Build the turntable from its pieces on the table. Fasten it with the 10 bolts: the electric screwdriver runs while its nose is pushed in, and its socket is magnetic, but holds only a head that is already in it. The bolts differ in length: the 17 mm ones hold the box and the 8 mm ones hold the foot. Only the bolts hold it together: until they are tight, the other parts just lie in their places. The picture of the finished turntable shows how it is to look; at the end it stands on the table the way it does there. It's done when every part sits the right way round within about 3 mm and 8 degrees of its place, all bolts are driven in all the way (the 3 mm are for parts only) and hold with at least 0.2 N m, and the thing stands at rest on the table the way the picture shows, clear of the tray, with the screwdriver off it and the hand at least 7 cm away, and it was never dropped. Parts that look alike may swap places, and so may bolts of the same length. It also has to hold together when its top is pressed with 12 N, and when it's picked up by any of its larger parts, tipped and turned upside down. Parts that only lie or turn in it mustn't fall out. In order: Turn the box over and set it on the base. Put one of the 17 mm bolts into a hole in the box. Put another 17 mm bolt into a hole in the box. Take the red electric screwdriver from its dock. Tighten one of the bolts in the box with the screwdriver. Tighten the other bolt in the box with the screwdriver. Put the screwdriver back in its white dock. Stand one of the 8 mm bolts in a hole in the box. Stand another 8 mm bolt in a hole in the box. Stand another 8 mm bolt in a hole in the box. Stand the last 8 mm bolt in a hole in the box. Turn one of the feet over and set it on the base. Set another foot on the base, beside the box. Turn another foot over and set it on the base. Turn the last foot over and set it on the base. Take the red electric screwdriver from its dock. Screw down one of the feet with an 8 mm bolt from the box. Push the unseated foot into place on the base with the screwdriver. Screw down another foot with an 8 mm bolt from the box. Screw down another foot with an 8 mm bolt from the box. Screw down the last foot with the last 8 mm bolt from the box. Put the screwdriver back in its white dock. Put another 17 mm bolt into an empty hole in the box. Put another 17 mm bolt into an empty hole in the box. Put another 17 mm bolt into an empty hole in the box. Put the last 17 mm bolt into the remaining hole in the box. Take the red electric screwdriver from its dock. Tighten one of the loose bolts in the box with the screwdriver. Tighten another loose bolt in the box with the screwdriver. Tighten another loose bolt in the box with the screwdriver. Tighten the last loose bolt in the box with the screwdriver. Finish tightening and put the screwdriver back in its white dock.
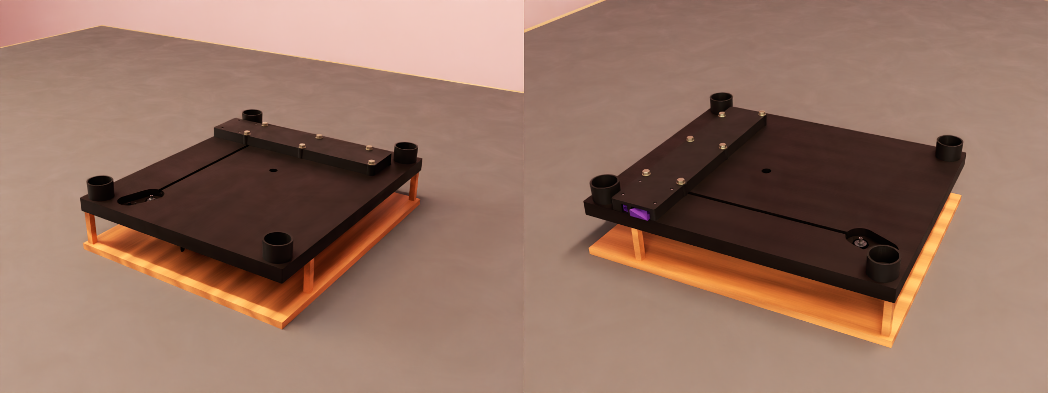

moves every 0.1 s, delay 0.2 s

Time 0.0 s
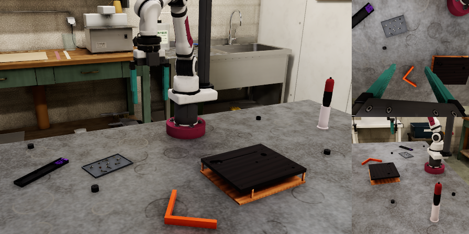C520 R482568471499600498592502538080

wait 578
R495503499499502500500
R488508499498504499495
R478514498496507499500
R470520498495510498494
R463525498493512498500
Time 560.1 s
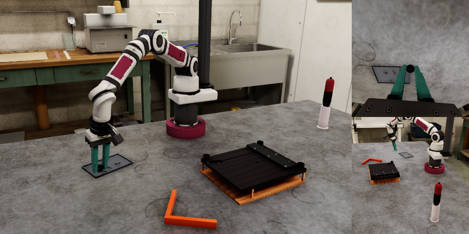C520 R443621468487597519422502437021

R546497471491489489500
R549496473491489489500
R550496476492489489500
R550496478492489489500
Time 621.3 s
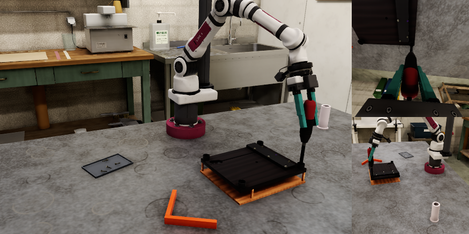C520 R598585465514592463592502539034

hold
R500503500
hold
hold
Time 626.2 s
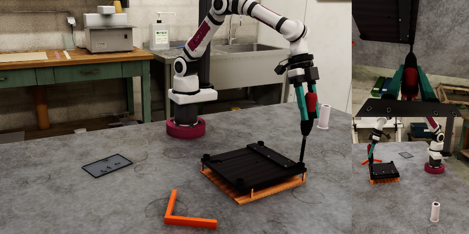C520 R598580465515592464590502543034

hold
hold
hold
hold
hold
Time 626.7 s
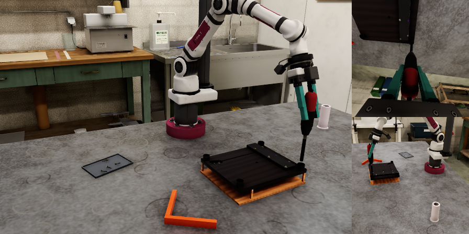C520 R598580465515592464590502543034

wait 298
R499498500
R498495499
R493491495
R484490489500502500500
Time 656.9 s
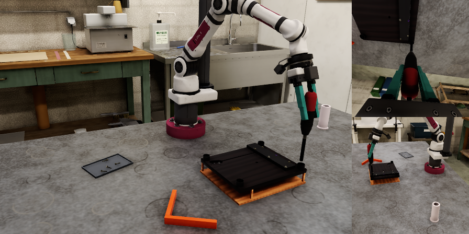C520 R598579465515592464590502543034

R474492482500503500500
R465495477500504500500
R459497475500504500500
R456499475500504501500
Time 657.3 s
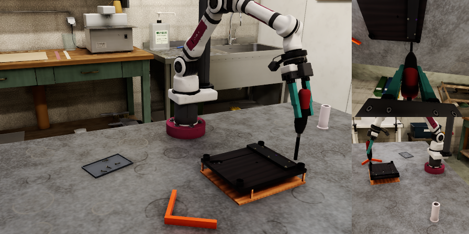C520 R589576459515592463591502540034

R454499477500505501500
R453499479499505501500
R453499481499505500500
R453500484500505500500
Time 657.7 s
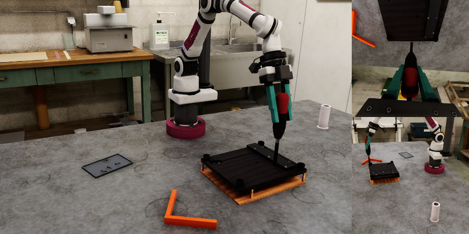C520 R569575448512592463594501534034

R458501487500504501500
R467503490500503501500
R477505494500503501500
R488505497
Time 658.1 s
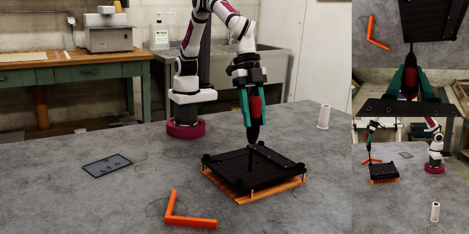C520 R552576442510592462596501529034

R496504500
hold
hold
hold
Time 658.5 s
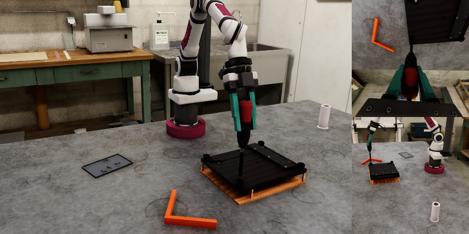C520 R546578441509592462596502527034

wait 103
R500501500
R500503499
R500505499
R500507500
R500508500
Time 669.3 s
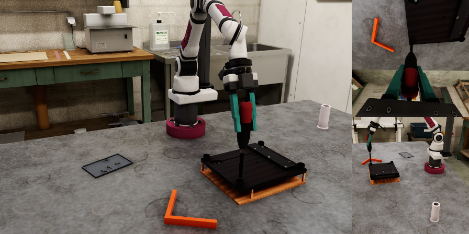C520 R546579440509592462596502527034

R499507500
R500505500
R501504499
R501502498
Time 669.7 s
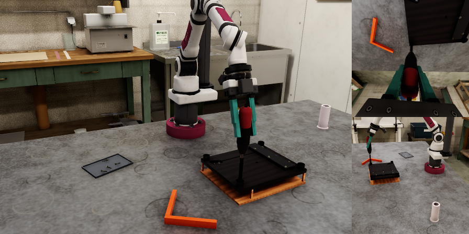C520 R546583440509592462596502527034

R501500498
R501499498
R501499497
R501499498
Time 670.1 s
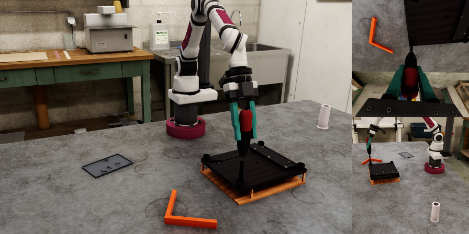C520 R546584439509592462596502527034

R501499498
R501499498
R501499498
R501499499
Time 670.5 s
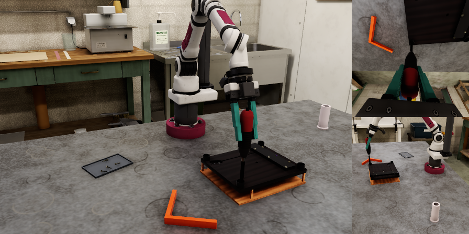C520 R546584438509592462596502527034

R501499499
R501499499
hold
hold
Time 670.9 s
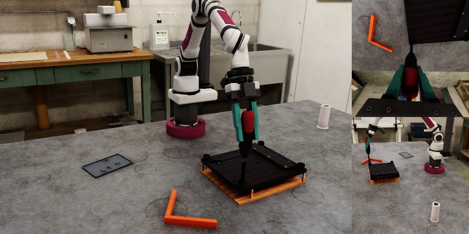C520 R547584438509592462596502527034

R499498501
R499496502
R499494503
R499491503
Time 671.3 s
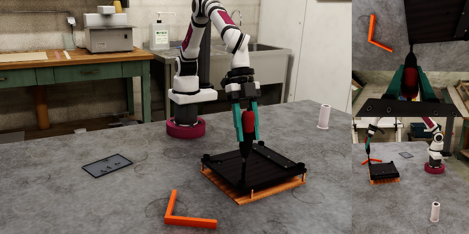C520 R547584438509592462596502527034

R499487502
R499488500
R500492500
R500495500
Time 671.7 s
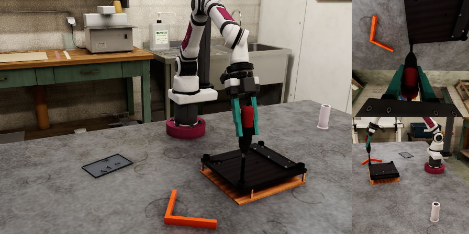C520 R546580439509592462596502527034

hold
hold
hold
hold
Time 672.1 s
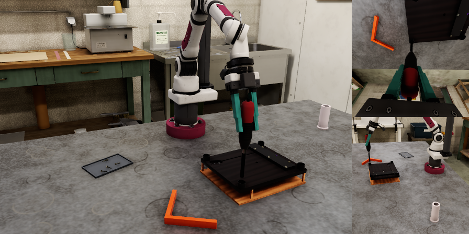C520 R546578439509592462596502527034

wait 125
R501499500
R503497502500499500500
R508496504500497500500
R518495508500495500500
R527495513500492500500
R534497518500489500500
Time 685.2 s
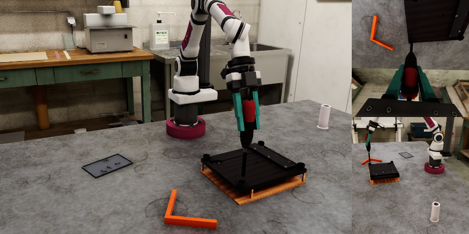C520 R548577439509592462596502529034

R539499522500488499500
R540500525501487499500
R540499526501487500500
R538499527500487500500
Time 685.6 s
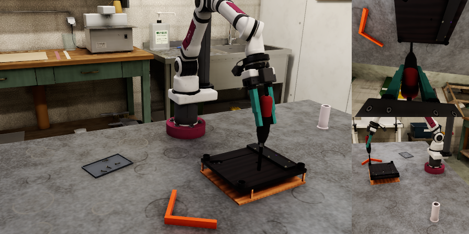C520 R563577447515592463591503542034

R537500528500486499500
R535501530501486499500
R531501529501488500500
R524503523500491500500
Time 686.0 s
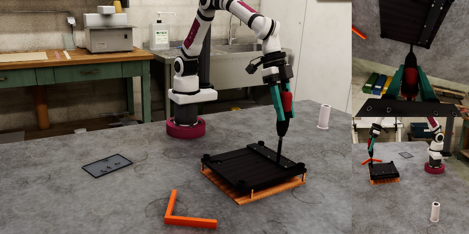C520 R580577459522592467580503560034

R517505516500493499500
R509505509
R502503503501499500500
R500501501
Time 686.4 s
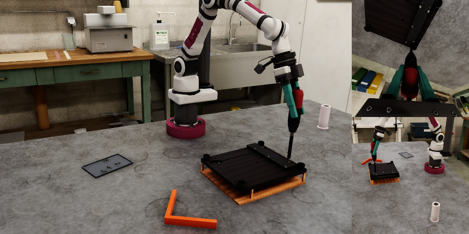C520 R591579469526592470571502571034

hold
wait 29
R500500500
R500503500
R500506500
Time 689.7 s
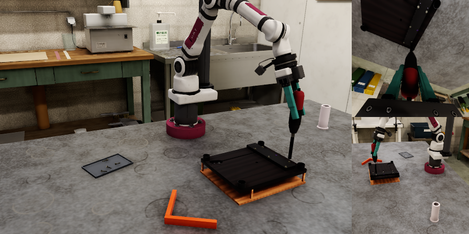C520 R592580470527592471570502571034

R500505501
hold
R500499500
hold
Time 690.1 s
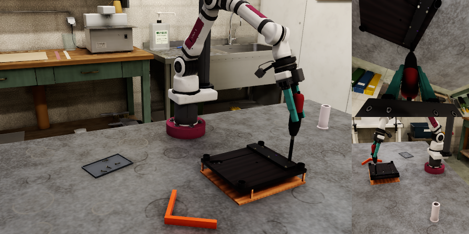C520 R592582470527592471570502571034

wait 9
R500500500
R500501500
R500501500
R500501500
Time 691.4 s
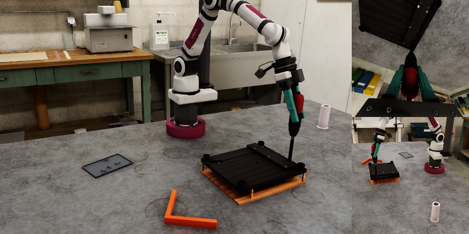C520 R592582470527592471570502571034

R500502500
R500502500
hold
R500502500
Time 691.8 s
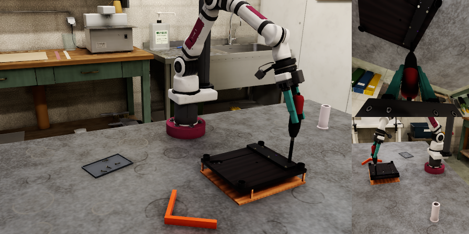C520 R592583470527592471570502571034

R500503500
hold
hold
hold
hold
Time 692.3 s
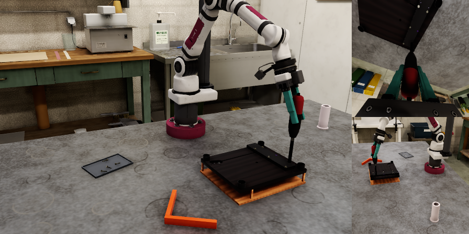C520 R592583470527592471570502571034

hold
hold
hold
hold
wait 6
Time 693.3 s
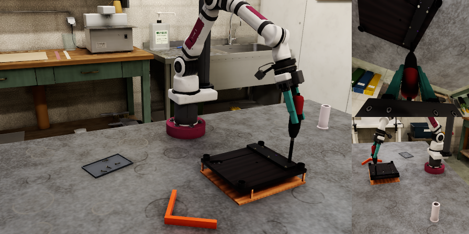C520 R592583470527592471570502571034

hold
R500501500
R500499500
R500496500
R500492500
R500486500
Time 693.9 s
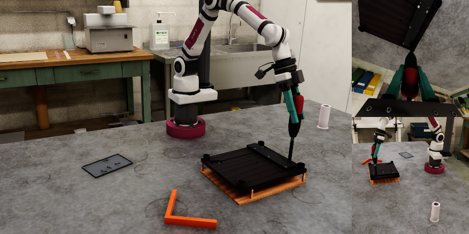C520 R592583470527592471570502571034

R500483500
R500485500
R500488500
R500493500
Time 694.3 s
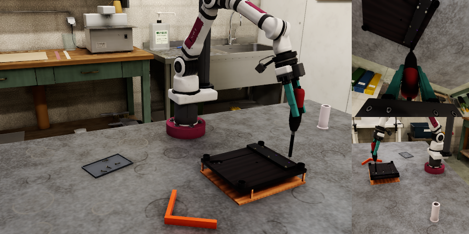C520 R592577470527592471570502571034

hold
hold
hold
hold
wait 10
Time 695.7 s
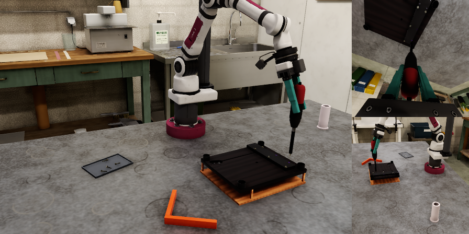C520 R592575470527592471570502571034

hold
hold
hold
hold
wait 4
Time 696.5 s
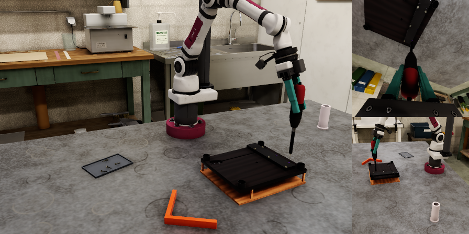C520 R592575470527592471570502571034

hold
hold
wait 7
R498499498
R492499493500502500500
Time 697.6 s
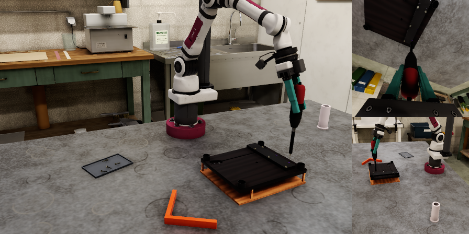C520 R592575470527592471570502571034

R484499485500504500500
R475499477500507500500
R467500472500509500500
R462500469499509500500
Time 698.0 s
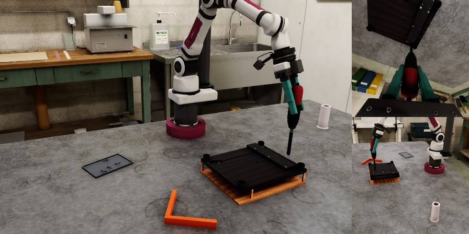C520 R588575466526592471572502569034

R459500468499510501500
R458500470499510501500
R457501473499510501500
R455500475499510500500
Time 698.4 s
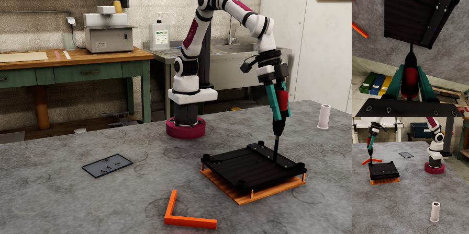C520 R572575453522592468581501559034

R459501478500509500500
R468504483500507501500
R478505489499504501500
R489504495
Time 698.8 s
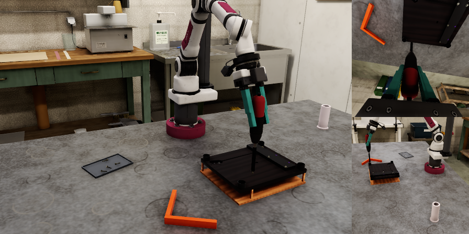C520 R553576442518592465588501547034

R497503499500501500500
R499501500
hold
R500499500
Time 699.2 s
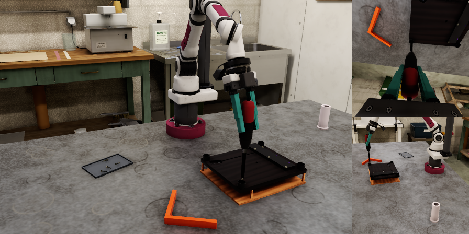C520 R547578439516592463590502543034

hold
hold
hold
hold
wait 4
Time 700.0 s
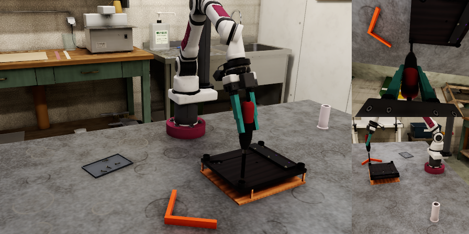C520 R547578439516592464590502543034

hold
hold
hold
hold
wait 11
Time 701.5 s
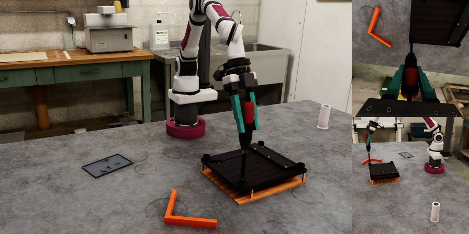C520 R547578439516592464590502543034

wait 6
R500504500
R499511499501500500500
R499512499
R499506500
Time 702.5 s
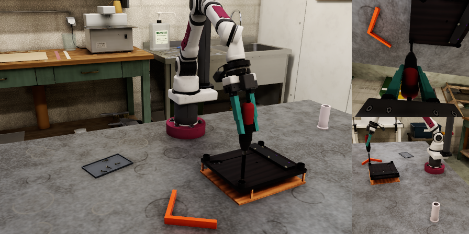C520 R547580439516592464590502543034

hold
hold
hold
hold
hold
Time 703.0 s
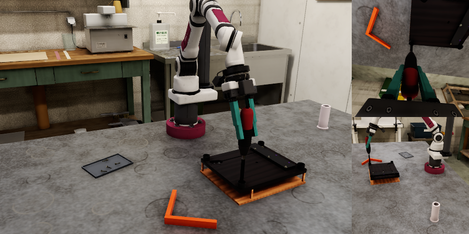C520 R547583439516592464590501543034

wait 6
R500500500
R500501500
R500501500
R500501500
R500502500
hold
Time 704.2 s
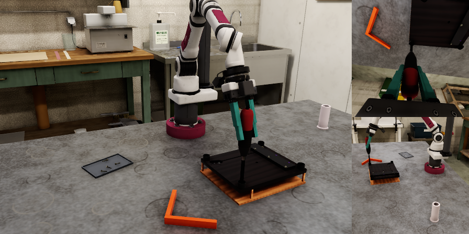C520 R547583438516592464590501543034

R500500501
R500500501
R500501500
R500501500
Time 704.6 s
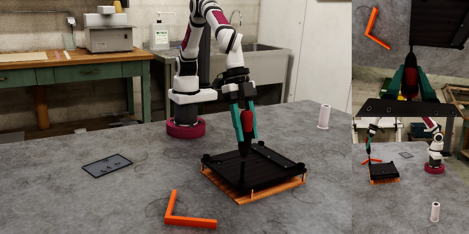C520 R547584439516592464590501543034

R500502500
hold
R500503500
R500504500
hold
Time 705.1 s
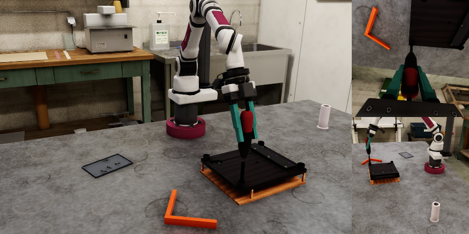C520 R547584439516592464590501543034

R500503500
R500504500
hold
hold
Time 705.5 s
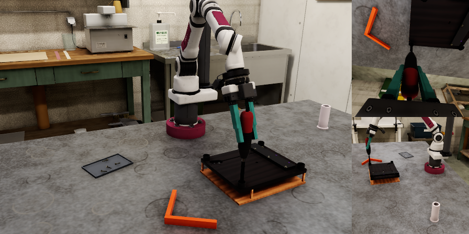C520 R547585439516592464590501543034

hold
hold
hold
hold
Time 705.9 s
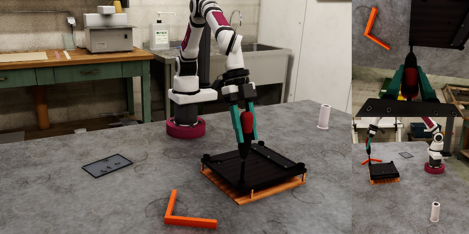C520 R547585439516592464590501543034

hold
R500503500
hold
hold
